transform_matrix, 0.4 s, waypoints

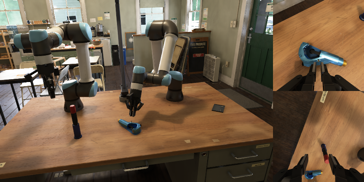R 553 -398 330, 1 0 -100, -91 -41 0, 54. L 415 18 95, 35 -25 -90, -57 -82 0, 11. Camera 1472 -83 659, -92 12 -37, 14 99 -4
right matrix: 0.406 -0.914 0.005 0.553 -0.914 -0.406 0.000 -0.398 0.002 -0.005 -1.000 0.330; gripper: 0.054
left matrix: 0.743 -0.570 0.349 0.415 -0.515 -0.821 -0.246 0.018 0.427 0.003 -0.904 0.095; gripper: 0.011

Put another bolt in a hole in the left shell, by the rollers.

right matrix: 0.406 -0.914 0.005 0.553 -0.914 -0.406 0.000 -0.398 0.002 -0.005 -1.000 0.331
left matrix: 0.926 -0.180 0.331 0.391 -0.142 -0.980 -0.138 0.160 0.350 0.080 -0.933 0.119
